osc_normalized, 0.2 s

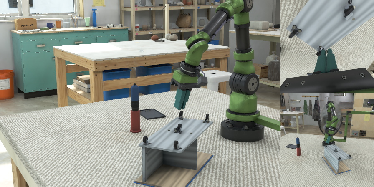R 333 47 184, 11 -28 -95, 99 10 8, 6. Camera 1086 1149 540, -46 -85 -23, -88 48 -2

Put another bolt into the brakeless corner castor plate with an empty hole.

[-0.011, 0.062, -0.133, -0.076, 0.076, 0.082, 1.00]
